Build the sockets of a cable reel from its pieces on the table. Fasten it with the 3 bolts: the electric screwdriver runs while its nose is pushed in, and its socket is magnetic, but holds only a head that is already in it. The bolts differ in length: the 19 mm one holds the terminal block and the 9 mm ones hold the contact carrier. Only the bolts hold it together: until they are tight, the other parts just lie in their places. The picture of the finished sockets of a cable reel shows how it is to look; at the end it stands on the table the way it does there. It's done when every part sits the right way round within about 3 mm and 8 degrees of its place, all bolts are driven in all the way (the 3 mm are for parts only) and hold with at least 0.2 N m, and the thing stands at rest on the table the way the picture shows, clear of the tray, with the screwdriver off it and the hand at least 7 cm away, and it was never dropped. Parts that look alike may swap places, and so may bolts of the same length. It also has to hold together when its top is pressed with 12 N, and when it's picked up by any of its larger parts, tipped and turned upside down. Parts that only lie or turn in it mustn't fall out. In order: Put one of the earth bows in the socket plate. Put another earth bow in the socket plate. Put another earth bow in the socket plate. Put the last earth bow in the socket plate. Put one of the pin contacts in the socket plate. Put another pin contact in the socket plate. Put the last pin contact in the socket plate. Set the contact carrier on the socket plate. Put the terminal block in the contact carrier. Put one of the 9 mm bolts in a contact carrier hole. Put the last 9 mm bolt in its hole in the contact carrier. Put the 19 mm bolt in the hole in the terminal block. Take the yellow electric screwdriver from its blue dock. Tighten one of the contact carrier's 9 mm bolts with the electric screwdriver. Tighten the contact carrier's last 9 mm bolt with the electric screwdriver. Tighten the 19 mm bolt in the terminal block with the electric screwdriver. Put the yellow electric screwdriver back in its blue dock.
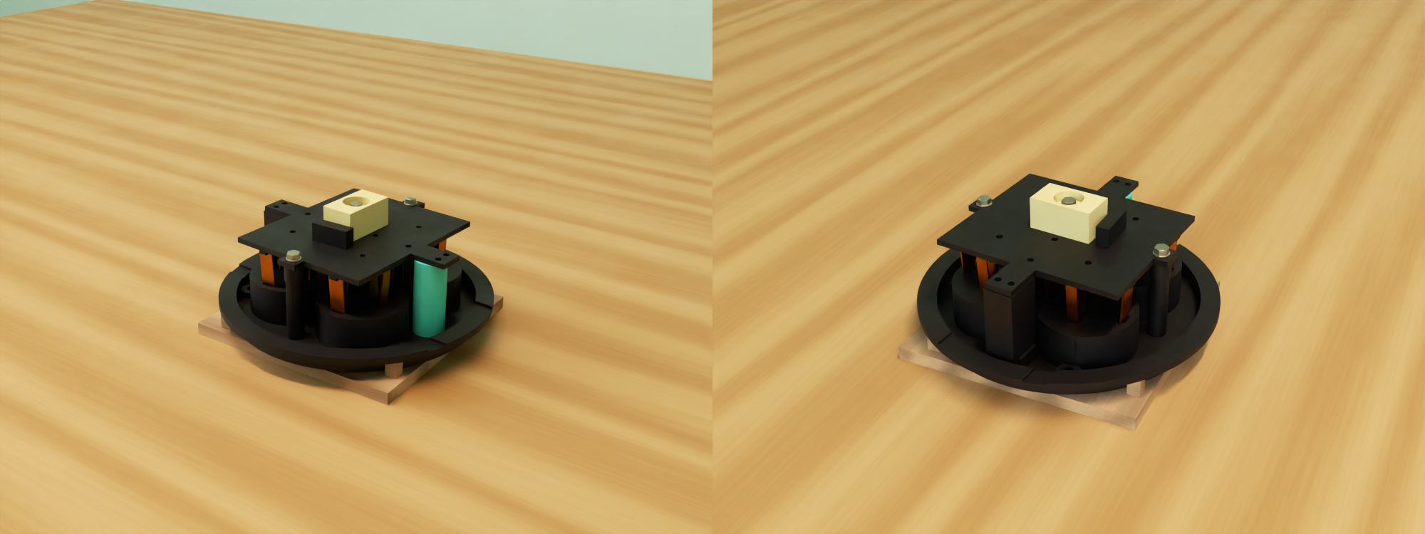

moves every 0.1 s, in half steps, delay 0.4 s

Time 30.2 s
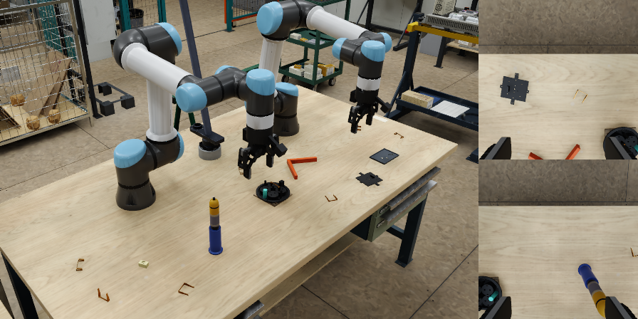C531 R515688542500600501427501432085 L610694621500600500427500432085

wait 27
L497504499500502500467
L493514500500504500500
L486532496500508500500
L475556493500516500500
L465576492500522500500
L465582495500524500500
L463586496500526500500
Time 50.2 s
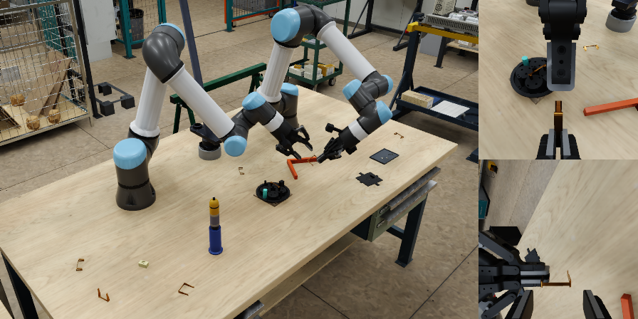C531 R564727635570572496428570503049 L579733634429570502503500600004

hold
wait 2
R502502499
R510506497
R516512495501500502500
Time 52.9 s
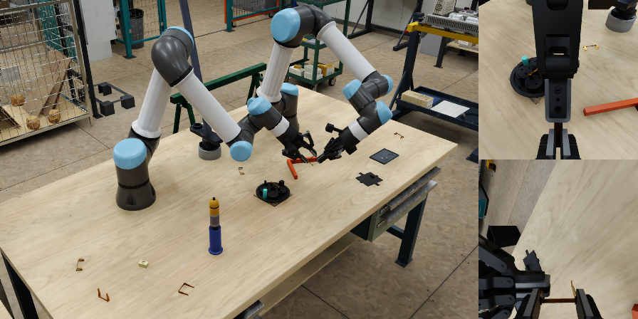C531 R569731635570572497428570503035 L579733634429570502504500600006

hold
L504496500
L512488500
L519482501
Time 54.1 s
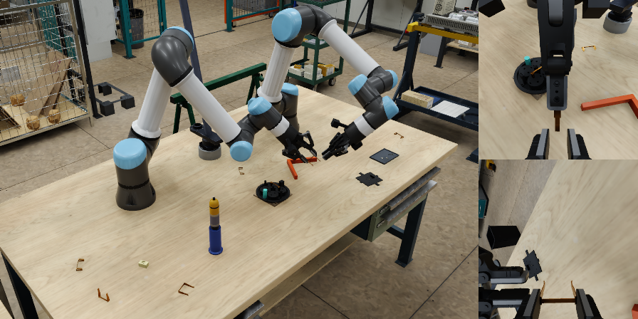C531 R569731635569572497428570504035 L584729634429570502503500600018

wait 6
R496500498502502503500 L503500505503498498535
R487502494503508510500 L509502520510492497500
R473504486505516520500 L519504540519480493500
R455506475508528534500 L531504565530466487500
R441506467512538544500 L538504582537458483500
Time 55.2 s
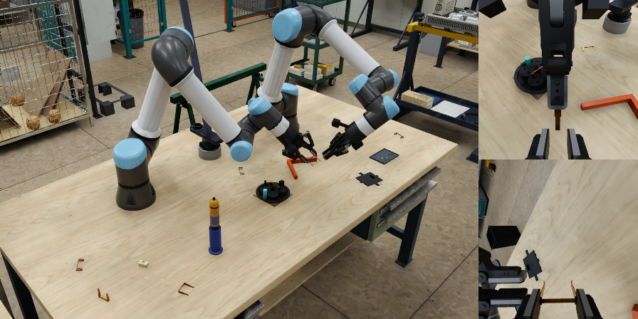C531 R569731635569572497428569504035 L585728634429570503503500600018

R435504464509546548500 L542506591540454481500
R431504461505548548500 L544510595540452481500
R431504461500550548500 L546510596539450480500
R432506463495550547500 L546510596537448481500
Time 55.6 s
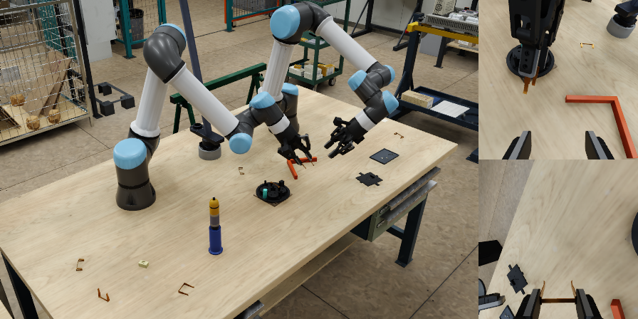C531 R562733630554584492419555519035 L590729645433575502484483597053

R433512465491550544500 L544510595536448482500
R439520471488544539500 L545510597535446480500
R457534478489532529500 L547510597533444481500
R477542488494518517500 L548510595530444480500
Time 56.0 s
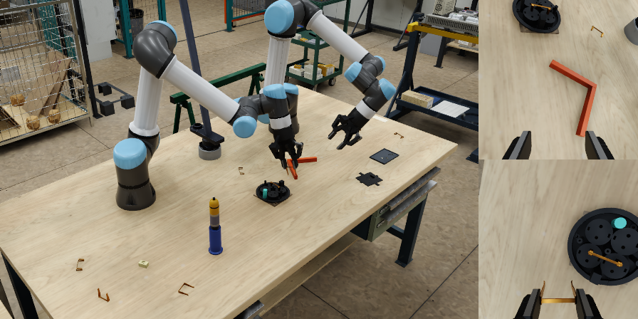C531 R547734622518597482418525551035 L599731665443582502448462576053

R490536494498508508500 L547510593530444480500
R497522499 L546506596528442481500
R500510500 L546506596527442482500
L545508594524442481500
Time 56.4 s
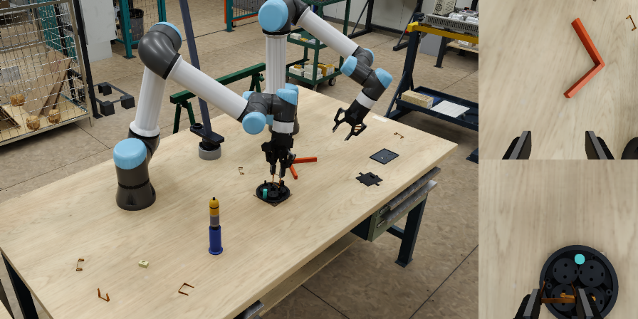C531 R536739617488596474431511571035 L609734686453588500418457538053

L549510596521440481500
L548510595519440482500
L548510595519438482500
L546508591517440481500
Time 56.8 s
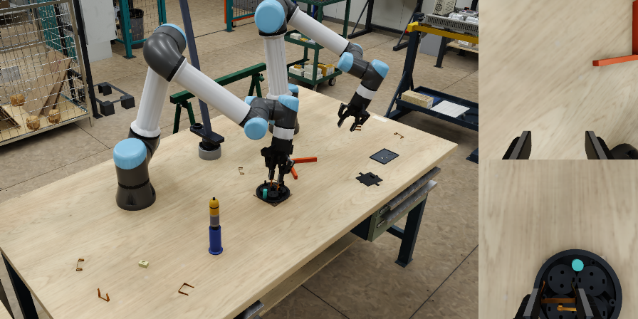C531 R535744616486595474432510572035 L619735706465594500407465490053

L547508593514438480500
L545508594512438481500
L546510596511438482500
L547512593508438482500
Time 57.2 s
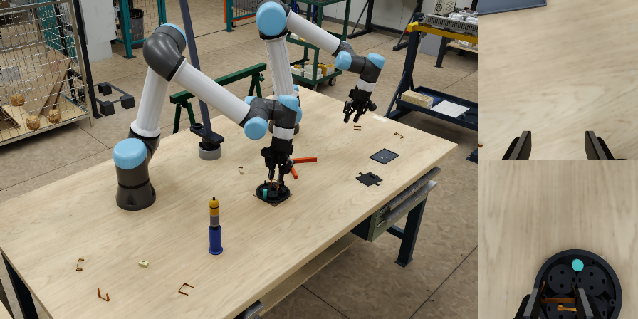C531 R535743616486596474432510572035 L629737727477597499418481445053

L542522589506440483500
L535532577504448486500
L524548549502468492500
L512552521503486494500
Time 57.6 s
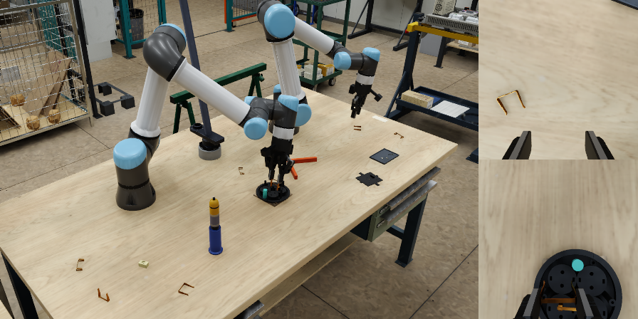C531 R535743616486596474432510572035 L639740747490600499450494413053

L506540506
L502524499
hold
L500502500
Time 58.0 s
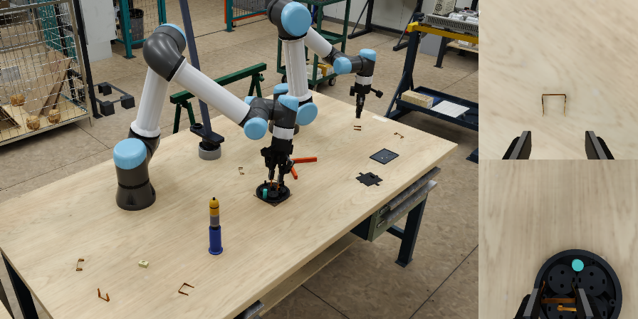C531 R535743616486596474432510572035 L645748760498600499480498402053

L500500500500500500500
hold
L500500500
hold
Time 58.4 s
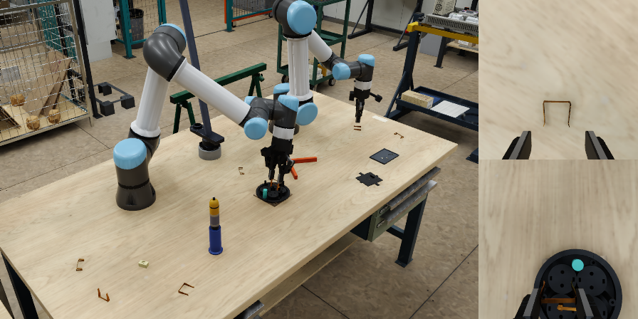C531 R535743616486595474432510572035 L645752760500600500481500402053

R500502500
R498506501
R498510501499502498500
R499512503
R499512503
R498512501
R498510501500502500500
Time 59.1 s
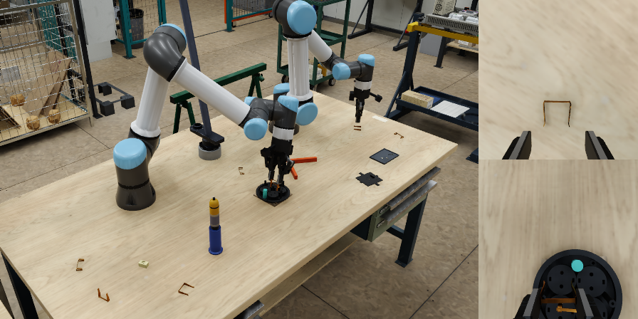C531 R535744616486595474432510573035 L645752760499600500481500402053

R498510501
R498508501
R500508500
R500506500
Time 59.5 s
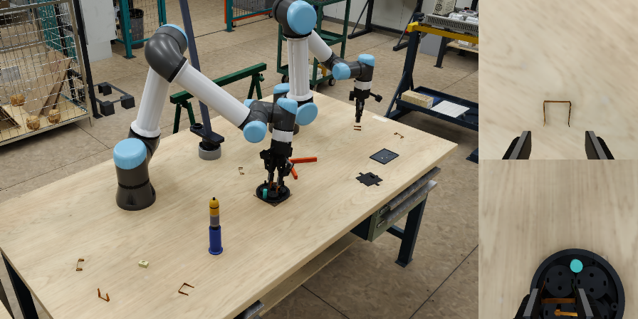C531 R535747617486595473433511573035 L645752760499600500481500402053

R498506501
hold
R500502500
R502502499
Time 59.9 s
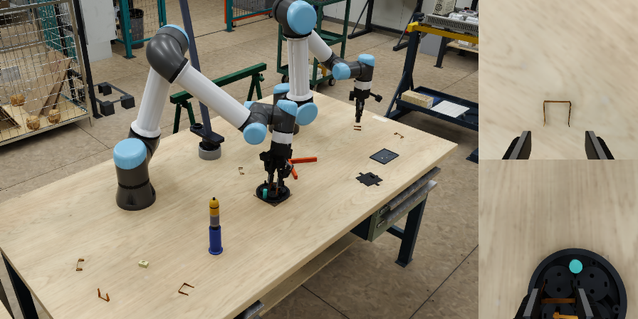C531 R535749617486595474433511574035 L645752760499600500481500402053

hold
R500502500
R501502502
R500504500502500496500
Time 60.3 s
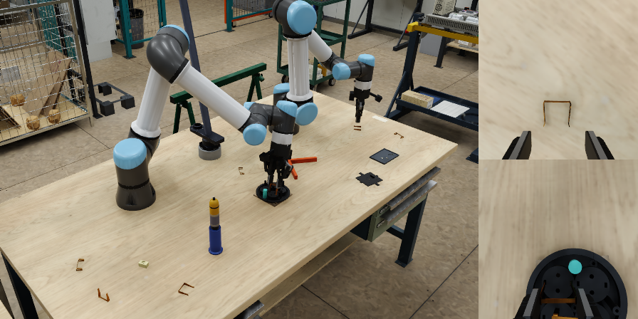C531 R535749617486595474433511574035 L645752760499600500481500402053

R496504498508500491500
R493500495513500486500
R493500495515500482500
R493500495517500481500
R492500493518500480500
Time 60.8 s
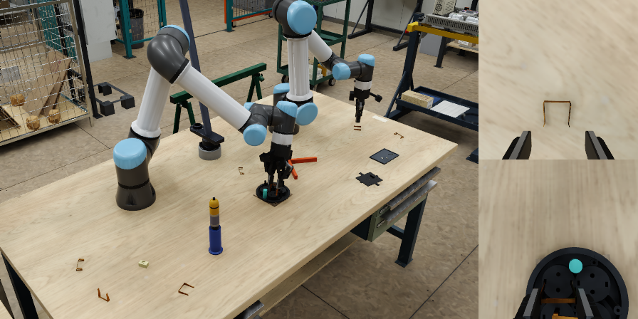C531 R535750617487596474433511574035 L645752760499600500481500402053

R493500495515500482500
R496502498
R499504498504500500500
R502504496507500505500
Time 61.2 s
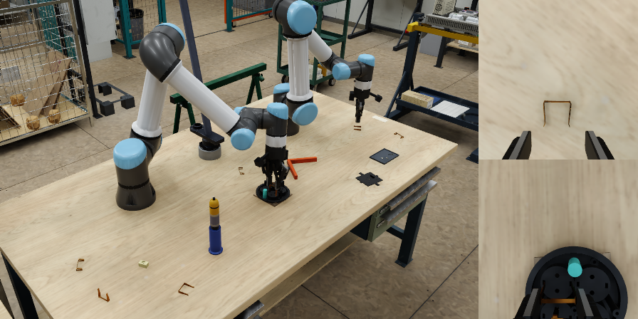C531 R533750616499599484435511575035 L645752760499600500481499402053

R504504495509500508500
R504504495511500512500
R504504495510500510500
R502506496
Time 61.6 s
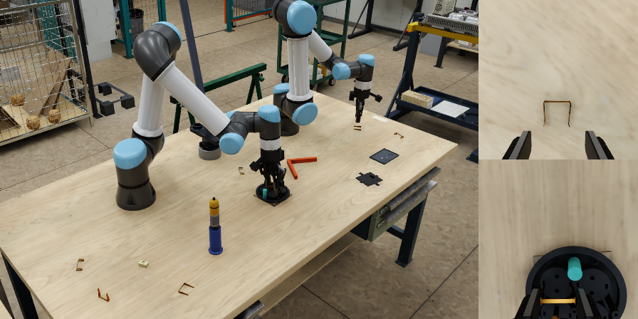C531 R532750615506599492435510576035 L645752760499600500481499402053

R500510500
R500510500
R502508499
R502506499
